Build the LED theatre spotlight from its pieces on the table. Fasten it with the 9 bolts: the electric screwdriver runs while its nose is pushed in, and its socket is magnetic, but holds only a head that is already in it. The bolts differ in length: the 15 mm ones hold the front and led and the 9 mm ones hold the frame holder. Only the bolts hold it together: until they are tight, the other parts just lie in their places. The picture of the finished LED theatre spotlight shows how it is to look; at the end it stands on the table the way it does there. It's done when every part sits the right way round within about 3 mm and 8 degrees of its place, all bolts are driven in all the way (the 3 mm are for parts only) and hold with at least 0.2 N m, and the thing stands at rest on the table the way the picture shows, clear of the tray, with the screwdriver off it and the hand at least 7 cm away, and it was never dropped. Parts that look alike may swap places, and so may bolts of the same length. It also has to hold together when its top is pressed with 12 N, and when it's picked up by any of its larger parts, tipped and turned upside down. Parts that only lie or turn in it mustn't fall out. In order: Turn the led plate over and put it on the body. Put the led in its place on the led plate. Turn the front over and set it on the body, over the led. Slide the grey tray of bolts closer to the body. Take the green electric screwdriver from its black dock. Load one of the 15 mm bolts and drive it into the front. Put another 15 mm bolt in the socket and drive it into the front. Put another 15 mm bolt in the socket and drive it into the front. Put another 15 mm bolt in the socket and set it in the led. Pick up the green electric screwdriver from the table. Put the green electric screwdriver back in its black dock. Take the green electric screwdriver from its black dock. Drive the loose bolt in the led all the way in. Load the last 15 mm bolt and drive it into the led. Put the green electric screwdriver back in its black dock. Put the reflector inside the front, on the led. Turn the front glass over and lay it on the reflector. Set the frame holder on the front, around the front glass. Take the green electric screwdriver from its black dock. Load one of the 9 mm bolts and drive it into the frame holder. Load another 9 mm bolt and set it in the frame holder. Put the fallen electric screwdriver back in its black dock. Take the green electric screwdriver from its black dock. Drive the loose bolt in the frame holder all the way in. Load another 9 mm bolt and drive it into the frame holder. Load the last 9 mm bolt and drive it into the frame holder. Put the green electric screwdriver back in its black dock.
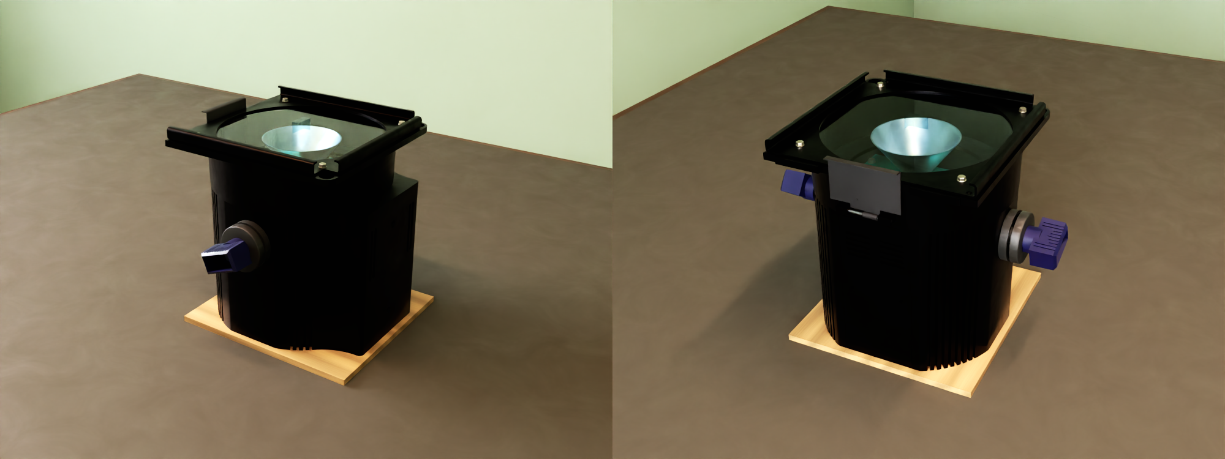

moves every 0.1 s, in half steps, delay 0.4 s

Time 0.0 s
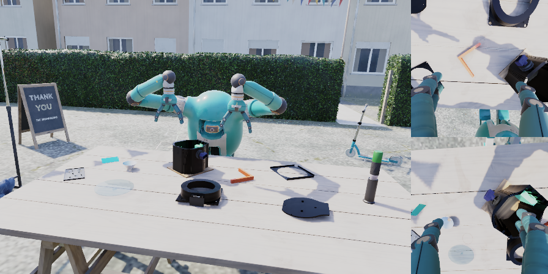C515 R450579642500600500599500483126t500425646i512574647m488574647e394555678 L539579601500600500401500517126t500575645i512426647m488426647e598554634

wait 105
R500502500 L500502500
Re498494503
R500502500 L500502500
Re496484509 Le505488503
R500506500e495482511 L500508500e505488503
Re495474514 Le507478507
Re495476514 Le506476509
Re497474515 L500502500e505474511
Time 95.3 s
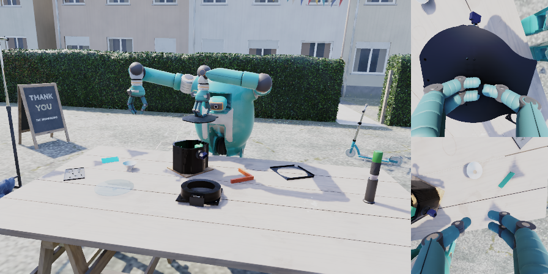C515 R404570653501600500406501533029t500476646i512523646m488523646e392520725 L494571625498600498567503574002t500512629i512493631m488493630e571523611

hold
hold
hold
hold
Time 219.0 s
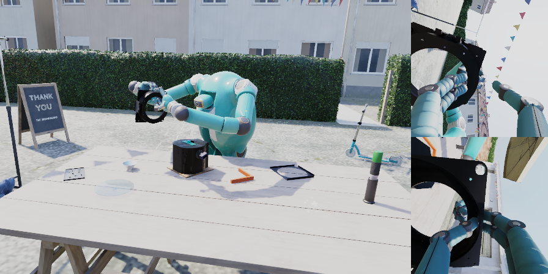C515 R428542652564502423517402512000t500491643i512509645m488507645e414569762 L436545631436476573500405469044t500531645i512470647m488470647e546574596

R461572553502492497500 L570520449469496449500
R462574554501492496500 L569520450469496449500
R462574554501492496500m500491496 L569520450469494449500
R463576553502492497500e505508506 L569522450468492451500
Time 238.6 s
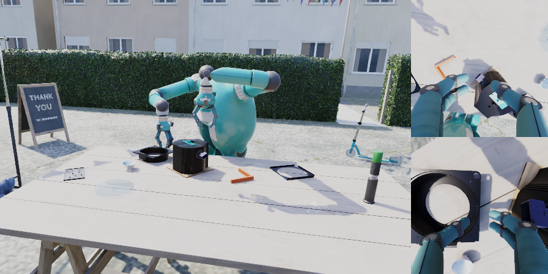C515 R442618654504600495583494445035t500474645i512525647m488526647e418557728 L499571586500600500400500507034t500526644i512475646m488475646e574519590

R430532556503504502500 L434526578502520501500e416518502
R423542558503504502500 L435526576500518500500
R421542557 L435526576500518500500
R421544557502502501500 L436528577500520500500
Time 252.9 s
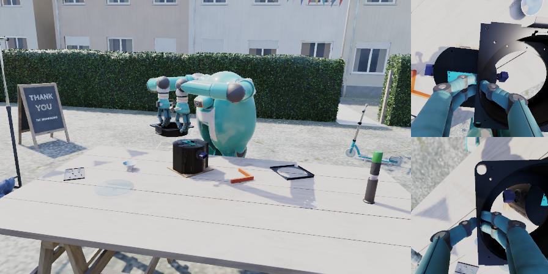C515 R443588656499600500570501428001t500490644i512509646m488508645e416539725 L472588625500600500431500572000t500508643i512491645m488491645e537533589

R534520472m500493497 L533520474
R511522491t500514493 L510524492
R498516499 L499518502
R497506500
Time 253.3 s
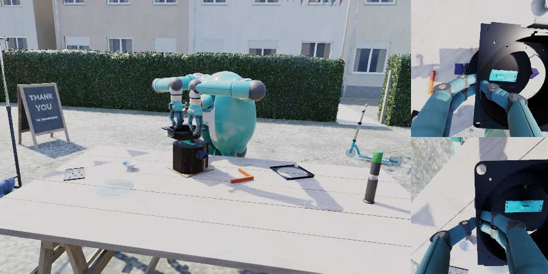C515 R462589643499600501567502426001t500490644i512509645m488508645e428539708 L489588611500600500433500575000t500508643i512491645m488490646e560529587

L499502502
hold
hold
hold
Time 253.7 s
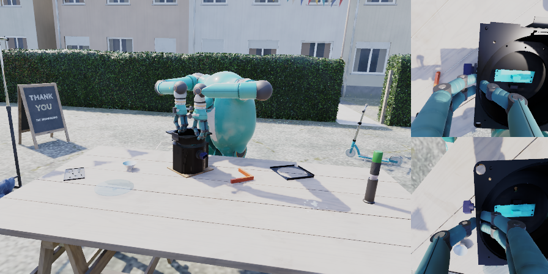C515 R466593640500600501566501425001t500490644i512509645m488508645e432541705 L494592607500600500434500576000t500508643i512491646m488491646e566530587

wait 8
Li500511496
hold
hold
Li500511495
hold
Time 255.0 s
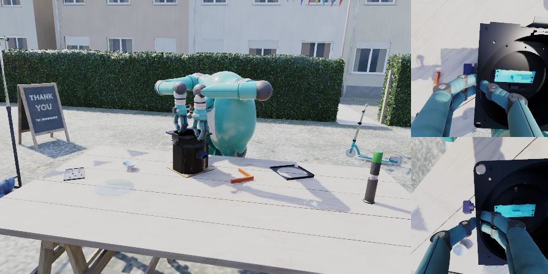C515 R466593640500600500566500425001t500490644i512509645m488508645e432541705 L494593607500600500434500576000t500508643i512491646m488491646e566530587

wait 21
Rm500494497
hold
hold
Rm500493497
R497502500499498502500 L498504503
R496508499499496502500 L498510503500498503500
R496514499499496502500 L499516504500496503500e502498501
R497514500 L498516503
R499512502 L499512502
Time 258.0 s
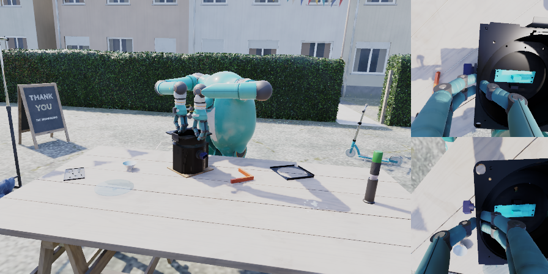C515 R466593640500600500566500425001t500490644i512509645m488508645e432541705 L494593607500600500434500576000t500508643i512491646m488491646e566530587

R500510500 L500510503
R500508500 L500508500
R500506500 L498506499
R499504502 L500504500t500490495i500511495m500510496
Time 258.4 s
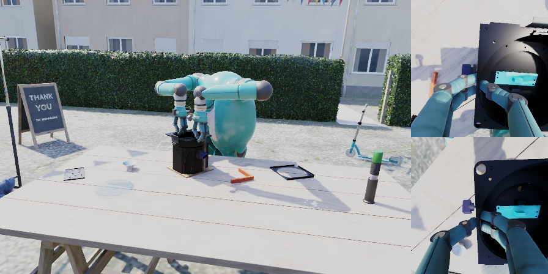C515 R465596640499600500567501426001t500490644i512509645m488508645e432542706 L494596608499600500433499574000t500508643i512491646m488491646e566530587

Rt500509496i500492497m500492497 Li500509496
hold
Li500508497
Rt500509496
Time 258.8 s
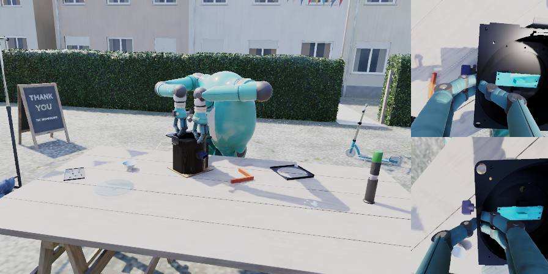C515 R465597640499600500567501426000t500494642i512507645m488506644e432543706 L494597607499600500433499574000t500504642i512493645m488493645e566530587

hold
hold
hold
hold
hold
hold
Rm500492497
hold
Rt500510496
hold
Ri500492497
Ri500491496
Rt500510495m500491496
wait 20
Li500509496m500508497
hold
hold
hold
hold
R498506499502500501500t500505497i500496498m500495498 Lt500496498i500504498m500504498
Rt500499500i500499500m500499500 Lt500499500i500501500m500501500
Rt500499500i500502500m500502500 L500506500t500502500i500498500m500498500
Rt500498500i500503500m500504500 Lt500503500i500497500m500497500
Rt500497500i500504500m500505500 Lt500504500i500496500m500496500
Rt500491501i500509501m500509501 Lt500510501i500491500m500491500
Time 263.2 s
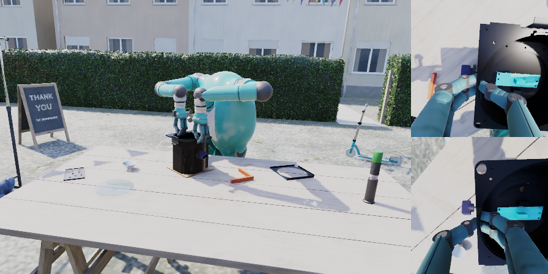C515 R465597640499600500568501426000t500494643i512506645m488506645e432543706 L494597607499600500433499574000t500504642i512494645m488493645e566531587

R499500502t500486501i500513501m500513501 Lt500514502i500488501m500488501
Rt500488501i500511501m500511501 Lt500512502
Rt500493501i500507501 L500500500t500508502i500493501m500493501
Rt500497501
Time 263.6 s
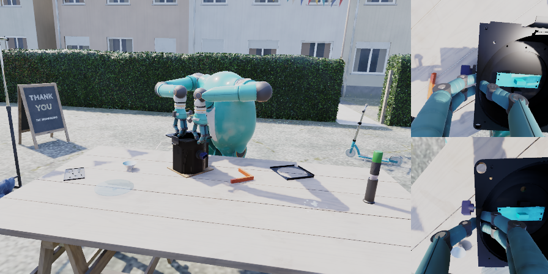C515 R465598639499600500568501426001t500491643i512509645m488509645e432544706 L494598607499600500433499574000t500508642i512490645m488490645e566531587

Ri500502500 Lt500503501
Rm500501500
Ri500501500
hold
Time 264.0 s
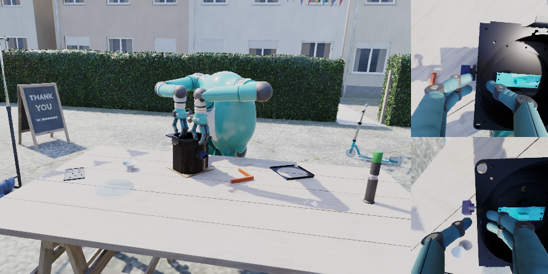C515 R465598640498600500568501426026t500477645i512521646m488521646e432544706 L494598607499600500433499574025t500521644i512479646m488479646e566531587

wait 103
L500492500
L500480500
L500466500
L500458500
L500448500
L500440500
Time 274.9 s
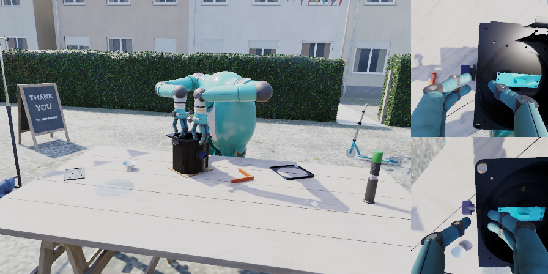C515 R465598640498600500568501426029t500476645i512523647m488523646e432544706 L494598608499600500433499574029t500524645i512478646m488477646e566531587

L500452500
L500478500
hold
hold
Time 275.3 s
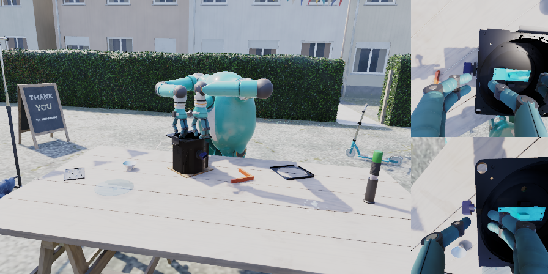C515 R465598640498600500568501426029t500476645i512523647m488523646e432544706 L494588608499600500433499574029t500524645i512478646m488477646e566527587

hold
hold
hold
hold
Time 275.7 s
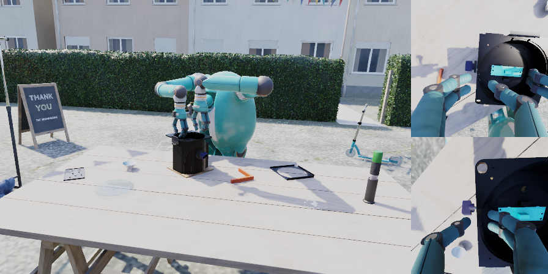C515 R465598640499600500568501426029t500476645i512523647m488523646e432544706 L494582607499600500433499574029t500524645i512478646m488477646e567525588

hold
Lt500503501i500497501m500497501
Lt500515504i500485504m500485504
Lt500533504i500467504m500467504
Lt500541501i500461501m500461501
Lt500536496i500464496m500464496
Lt500521496i500477496m500477496
Lt500510497i500488497
Lm500496499
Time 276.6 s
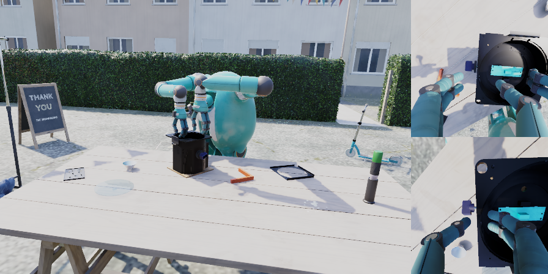C515 R465598640498600500568501426029t500476645i512523647m488523646e432544706 L494582608499600500433499574073t500546650i512456651m488455651e566525588

hold
hold
hold
hold
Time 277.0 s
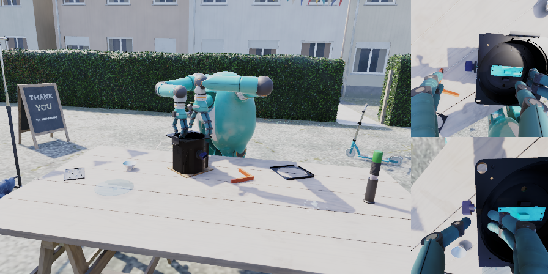C515 R465598640498600500568501426029t500476645i512523647m488523646e432544706 L494582608499600500433499574126t500574646i512427647m488426647e566525588

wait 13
R500494500 L503500492500496500500t500492500i500508500m500507500
R500482500 L509504480500488500500t500488500i500512500m500512500
R500468500 L519508459500478500500t500489499i500511499m500510499
R502458501 L529512435500464500500t500491499i500510499m500509499
R492458514500494500500 L535516415500452500500t500493500i500511500m500510500
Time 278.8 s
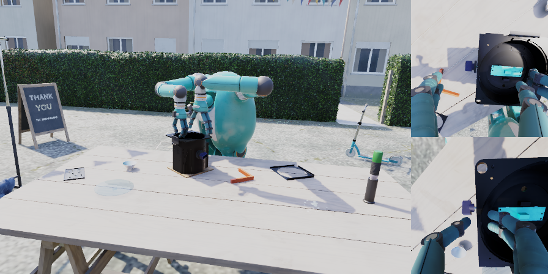C515 R465598640499600500568501426029t500476645i512523647m488523646e432544706 L494582607499600500433499574126t500575646i512426647m488427647e566525588

R470468543500486500500 L538520407500446500500t500494500i500512500m500511500
R449480567500478500500e443488560 L538524410500446500500t500494500i500512500m500511500
R441486581501472498500 L538532414500446500500t500494500i500512496m500511499
R440486583503472500500 L537540416500446500500t500493500i500512491m500511494
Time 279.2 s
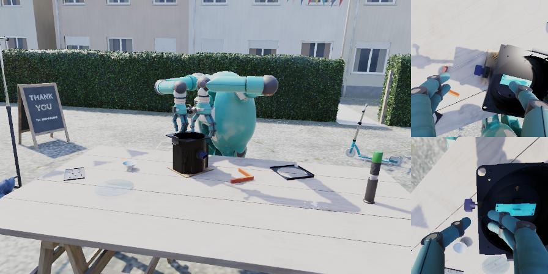C515 R465591640498600500568501427030t500476645i512523647m488523646e432541706 L498584596499600500419499558103t500561645i512442646m488441647e572524589

R438486581503472500500 L536546417498446499500t500492500i500513485m500512489
R437484580503472500500 L534552419498446499500t500491498i500511488m500513486
R436486582503472500500 L533556421500448500500t500491494i500511493m500511489
R435484584500470500500 L533556421500448500500t500491491i500510498m500510494e489518495
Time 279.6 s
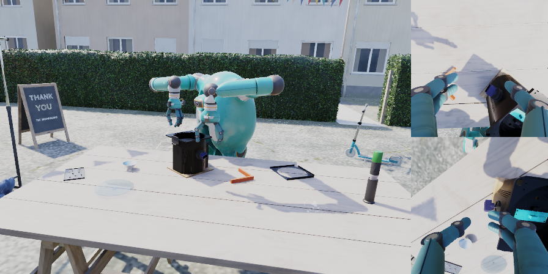C515 R456586652499600499578501437030t500476645i512523647m488523646e421538718 L506589579499600501403499526084t500554646i512455646m488452647e580523591

R435486586500470500500 L534556419498446499500t500490487i500511499m500509498
R438486586503472500500 L534554419498446499500t500489489i500513499m500513499
R440488583503472500500 L535558422498446499500t500491493i500505500m500512500
R440484580503472500500 L532554422498446499500t500493497i500505500m500505500
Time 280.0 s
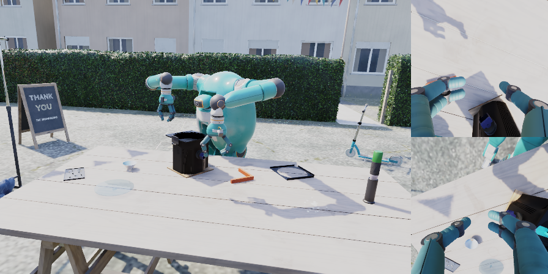C515 R441583673499600500591501458030t500476645i512523647m488523646e411537737 L514602559499600501402499480054t500542642i512472631m488470632e581527590

R440484580502472501500 L533552425500448500500t500494500i500503500m500504500
R441486581500470500500 L530548436500456500500t500495500
R441484581501470498500 L522536452498468499500t500492500
R441484581503472500500 L509520472497482500500t500493500
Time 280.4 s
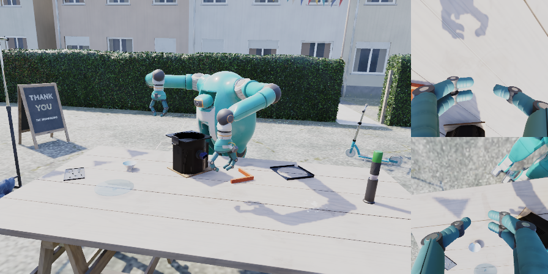C515 R427579691499600499598501479030t500476645i512523647m488523646e407535759 L522614541500600501418500443029t500530629i512483631m488483631e577533589

R437486580502472501500 L502508490t500494500
R435486579500470500500 L500502497498498499500t500495500
R437484580500470500500e530472572 L500500500t500499499i500501499m500501499
R438484581502472501500 Lt500497498i500503499m500503499
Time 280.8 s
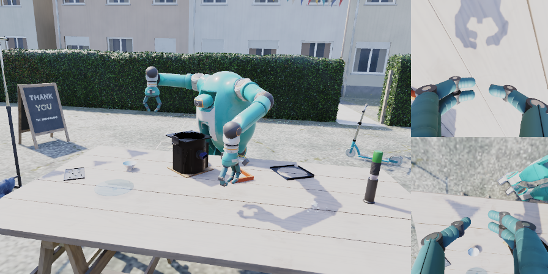C515 R414576709500600500600500501030t500476645i512523647m488523646e408533780 L527623529500600501438501421019t500522629i512486631m488486631e569542587

R440484580502472501500 Lt500496497i500505498m500505498
R448486571500476500500
R462490551500482500500 Lt500500502i500498501m500498501
R477494530502490501500
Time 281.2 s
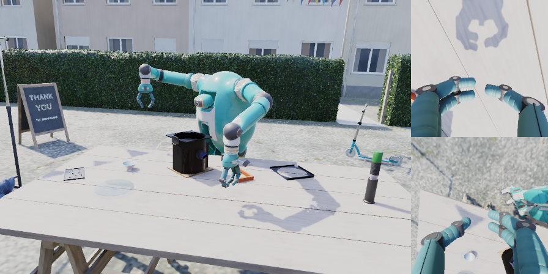C515 R400573726500600500597500522030t500476645i512523647m488523646e414528797 L528623528500600500440500420014t500517629i512486630m488486630e567543587

R492498511502496501500
hold
hold
R500500500
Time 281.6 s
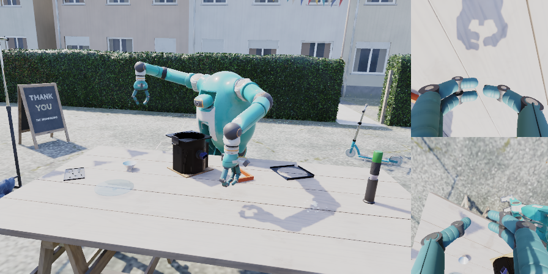C515 R390570740500600499593500537030t500476645i512523647m488523646e420524807 L528623528500600500440500420008t500514628i512489629m488489629e568543587

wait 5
B500498497
B501494490
B502488479
B502482468
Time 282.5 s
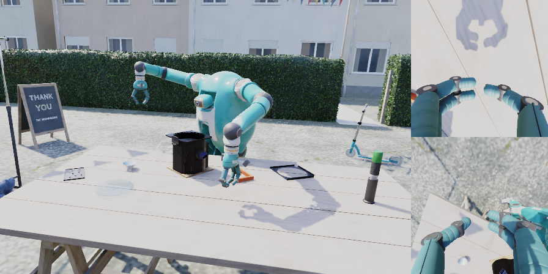C515 R390570741499600500592501538030t500476645i512523647m488523646e421523808 L528623528500600500440500420012t500515630i512487630m488486630e568543587

B503476459
B503472452
B503469446
B503466442
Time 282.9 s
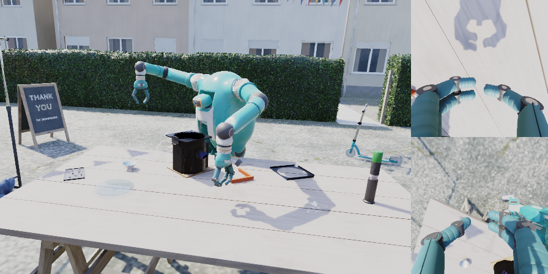C515 R388570749499600500594501534030t500476645i512523647m488523646e422523813 L517624531500600501436500423012t500515630i512487630m488486630e562543588

B503465439
B503465438
B503466440
B503467443
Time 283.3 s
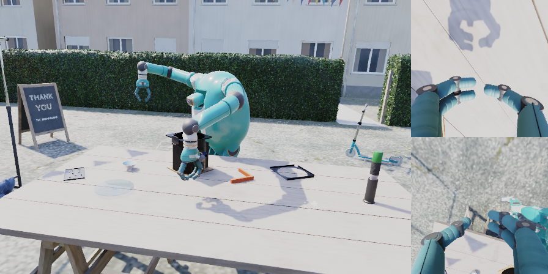C515 R386570779499600500598501519030t500476645i512523647m488523646e428523836 L480624544500600501425500433012t500515630i512487630m488486630e535543593

B503470448
B503474454
B503479462
B502484472
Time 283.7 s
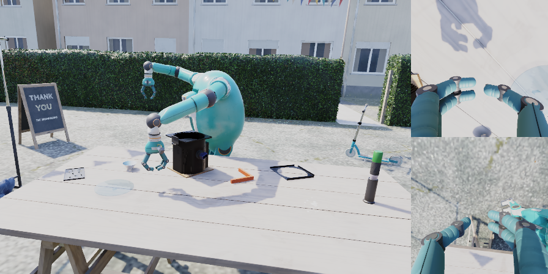C515 R390570816499600500600501501030t500476645i512523647m488523646e442523864 L439623568500600500414500448012t500515630i512487630m488486630e502543606

B501489482
B501495492
B506499498
B517499501
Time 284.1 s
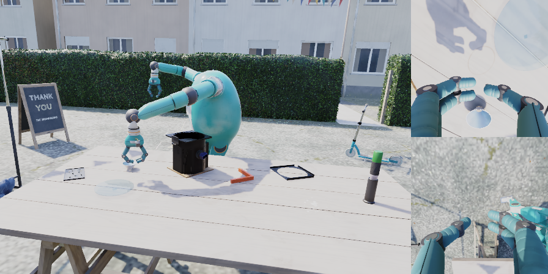C515 R397570842499600500599501488030t500476645i512523647m488523646e456523884 L413623589500600500408500460012t500515630i512487630m488486630e478543620

B530496501
R489504502500500497500 B542493500
B551492500
B558492500
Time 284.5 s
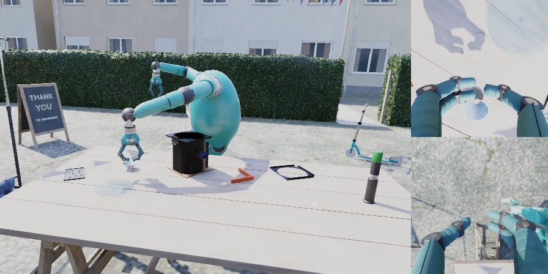C515 R398570846499600500599501486030t500476645i512523647m488523646e459523888 L408623593500600500407500462012t500515630i512487630m488486630e473543624

B561491500
B562491500
B560491500
R502500501 B555492500
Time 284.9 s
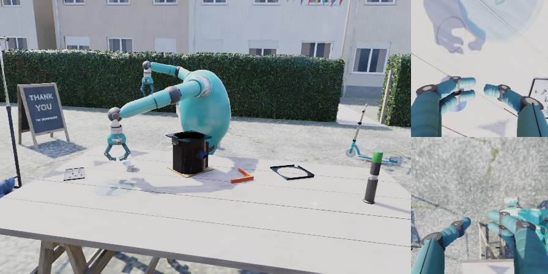C515 R378570847500600500599500486030t500476645i512523647m488523646e441524889 L388623594500600500408500462012t500515630i512487630m488486630e456543624

B547493500
R506498499 B537495500
B525497500
B513498500
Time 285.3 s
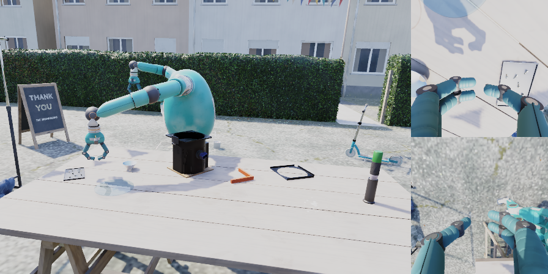C515 R350570849500600500599500486030t500476645i512523647m488523646e414524890 L361624596500600500408500462012t500515630i512487630m488486630e429543626

hold
hold
hold
hold
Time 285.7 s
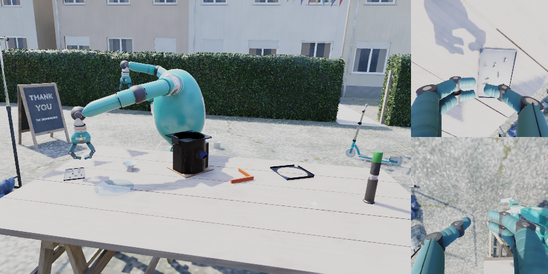C515 R335570849500600500599500486030t500476645i512523647m488523646e397524891 L346624596501600500408501462012t500515630i512487630m488486630e412543627

hold
hold
hold
hold
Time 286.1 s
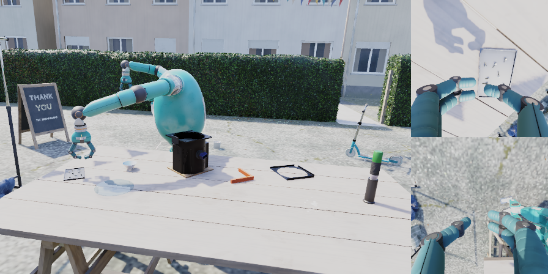C515 R336570849500600500599500486030t500476645i512523647m488523646e396524891 L347623596500600500408500462012t500515630i512487630m488486630e411543627

hold
hold
hold
hold
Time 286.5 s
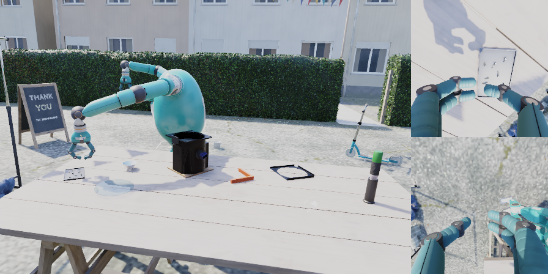C515 R336570849500600500599500486030t500476645i512523647m488523646e396524891 L346623596500600500408500462012t500515630i512487630m488486630e411543627

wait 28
L500510500
L501530498
L505550496
L506560495500498503500
L502552497
L500536500
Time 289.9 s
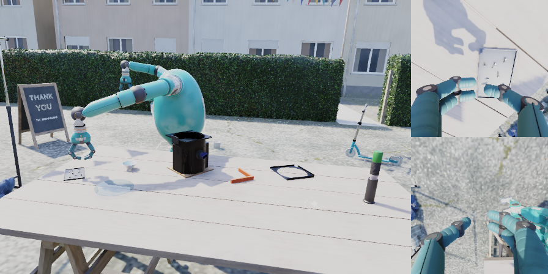C515 R336570849500600500599500486030t500476645i512523647m488523646e396524891 L346625596500600500408500462012t500515630i512487630m488486630e411543627

L497520500
hold
L500502500
hold
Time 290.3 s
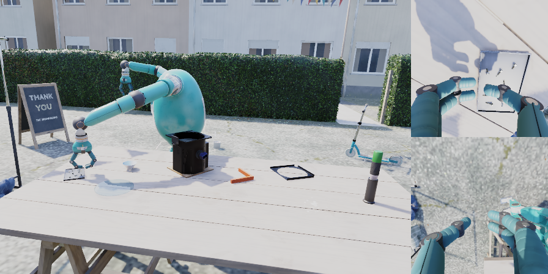C515 R336570849500600500599500486030t500476645i512523647m488523646e396524891 L347636596499600501408500461012t500515630i512487630m488486630e409550629

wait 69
L500504500
L500510500
L499518502
L500520500
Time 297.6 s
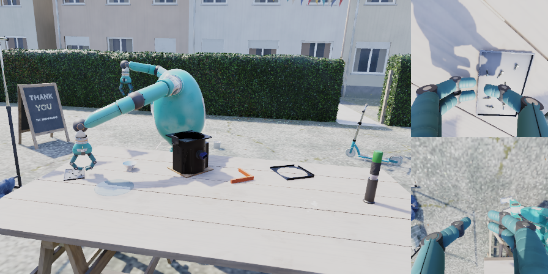C515 R336570849500600500599500486030t500476645i512523647m488523646e396524891 L347638596499600501408499461012t500515630i512487630m488486630e408552630

L500520500
L500516500
L500512500
L498508499
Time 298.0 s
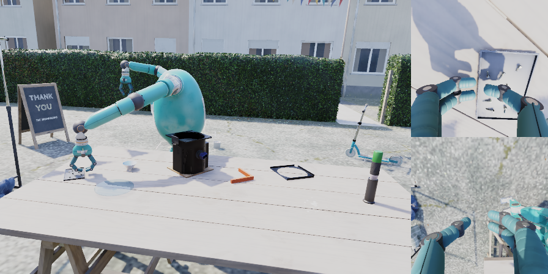C515 R336570849500600500599500486030t500476645i512523647m488523646e396524891 L347641596499600501408499461012t500515630i512487630m488486630e407553630

L500506500
hold
hold
hold
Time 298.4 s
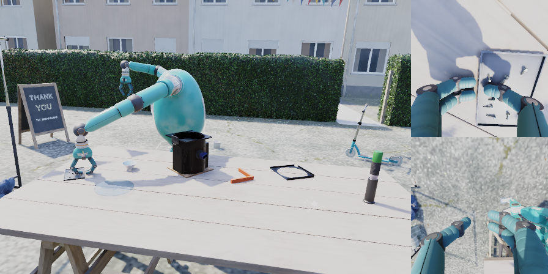C515 R336570849500600500599500486030t500476645i512523647m488523646e396524891 L347644596499600501408499461011t500515629i512487630m488486630e406556631

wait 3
Lt500501502
hold
Li500501500m500501500
L502506501t500499500
L502508501t500495498i500504498m500504498
L502510501t500492496i500507497m500507497
Lt500489494i500510495m500510495
L502506501t500491496
Lt500492497i500508497m500508497
